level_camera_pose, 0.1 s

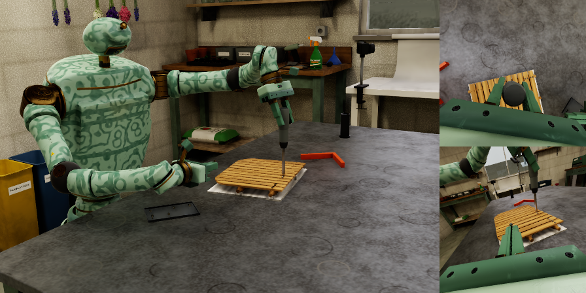R -39 445 1406, 64 11 76, 77 0 -64, 2. L 192 337 1501, 27 91 -32, -76 -1 -65, 34. Base. Camera 1314, -1 26 96, 100 4 0
R490611601564511576577500436002 L548584625527591468424499435034 B500500500

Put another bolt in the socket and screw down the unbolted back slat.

R490611602564511576577500436000 L548584625527591468424499434024
